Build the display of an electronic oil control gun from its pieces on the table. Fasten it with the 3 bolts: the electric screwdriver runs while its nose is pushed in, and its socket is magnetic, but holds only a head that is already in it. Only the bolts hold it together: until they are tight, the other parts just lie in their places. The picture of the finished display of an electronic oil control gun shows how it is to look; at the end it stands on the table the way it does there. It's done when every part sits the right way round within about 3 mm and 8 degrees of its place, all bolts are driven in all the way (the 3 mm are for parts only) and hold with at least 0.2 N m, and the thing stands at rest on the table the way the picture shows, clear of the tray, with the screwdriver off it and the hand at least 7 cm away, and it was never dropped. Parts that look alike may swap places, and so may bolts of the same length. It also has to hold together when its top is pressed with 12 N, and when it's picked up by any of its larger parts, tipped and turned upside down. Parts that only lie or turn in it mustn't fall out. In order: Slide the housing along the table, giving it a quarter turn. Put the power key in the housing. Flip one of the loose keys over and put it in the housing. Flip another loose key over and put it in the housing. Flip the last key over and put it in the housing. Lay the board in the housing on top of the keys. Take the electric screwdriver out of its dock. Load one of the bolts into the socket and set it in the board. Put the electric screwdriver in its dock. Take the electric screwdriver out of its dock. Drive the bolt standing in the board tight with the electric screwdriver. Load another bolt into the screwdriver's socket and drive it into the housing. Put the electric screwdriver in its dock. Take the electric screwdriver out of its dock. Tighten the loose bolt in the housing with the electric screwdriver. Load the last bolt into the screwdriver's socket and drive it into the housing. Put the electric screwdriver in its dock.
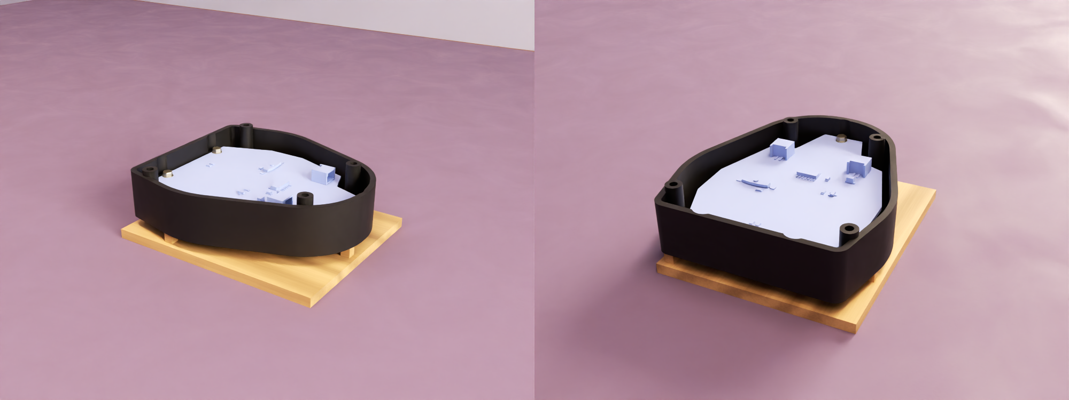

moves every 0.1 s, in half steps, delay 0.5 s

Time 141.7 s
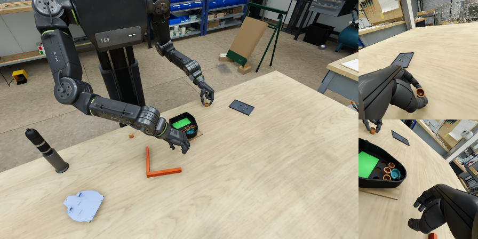C544 R498643357500600500600500507024t512521605i518558605m503558605r489558603l477559592e406590379 L535649433493587451401500515009t513475604i513445605m506463556r492465550l482466545e475608523

L498500502t500503500i500498500
Lt500504500i500496500
Lt500506500m500501503r500500502l500500501
Li500497500m500501504l500500502
Li500498500m500500505l500501504
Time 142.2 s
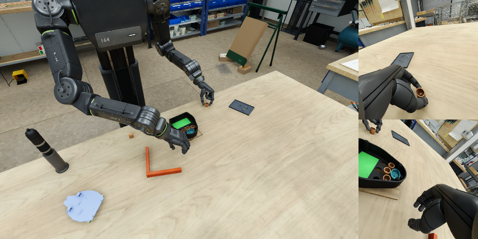C544 R498643357500600500600500507024t512521605i518558605m503558605r489558603l477559592e406590379 L535649433493587451401500515011t513476604i513443605m506463556r492465550l482466545e475608523

L498498500r500500502l501502503
L498488500t500501500l501501502
L498474500r500500502l500500501
L500466500502508498500l500500501
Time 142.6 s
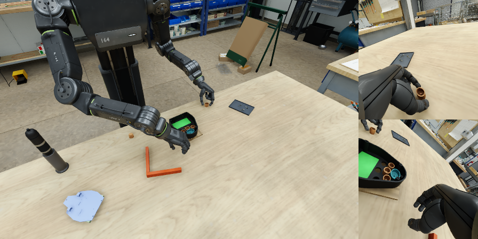C544 R498643357500600500600500507024t512521605i518558605m503558605r489558603l477559592e406590379 L535649433493587451401500515018t513482604i513439605m506464559r492465551l482466546e475608523

L500464498504520494500m499500501r500500502
L502470498507532490500i500499500
L502478498509538489500r500501501
L502484500509540489500
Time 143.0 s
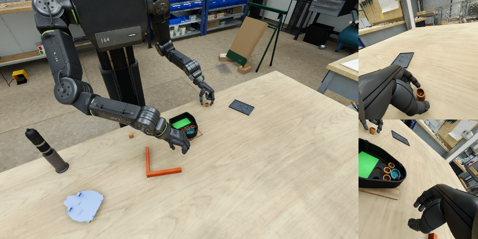C544 R498643357500600500600500507024t512521605i518558605m503558605r489558603l477559592e406590379 L535647433493587451401500515020t513483604i513438605m506463562r492465553l482467549e475607523

L502486498509542489500
L502488498509542489500
L502488498509542487500
L502488498509542487500
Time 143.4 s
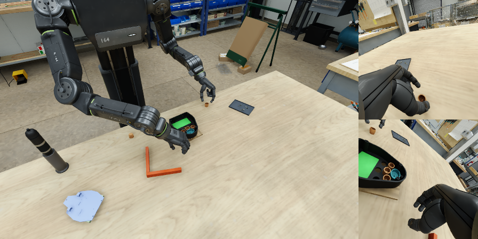C544 R498643357500600500600500507024t512521605i518558605m503558605r489558603l477559592e406590379 L536642433489589456405504530021t513483604i513437605m505463562r492466555l482467550e484604528

L502488498509542487500
L502490498509542489500e588434508
L502490498509542489500
L502488500509542489500
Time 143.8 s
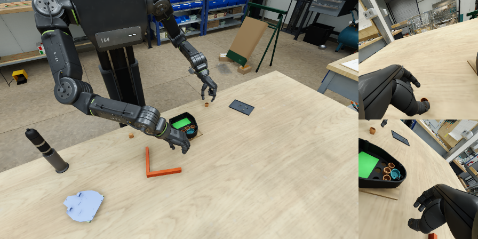C544 R498643357500600500600500507024t512521605i518558605m503558605r489558603l477559592e406590379 L536640433486592464416508554021t513483604i513437605m505463563r492466555l482467550e498596533

L502488500509540489500
L500488498509540489500
L500488498509542487500
L500488498511542487500
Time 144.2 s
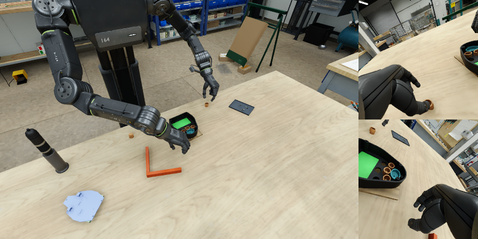C544 R498643357500600500600500507024t512521605i518558605m503558605r489558603l477559592e406590379 L537639433485595473434510574021t513483604i513437605m505463563r492466555l482467550e513585534

L500488498511542487500
L500488498509542489500
L500488498509542489500
L500488498509542489500
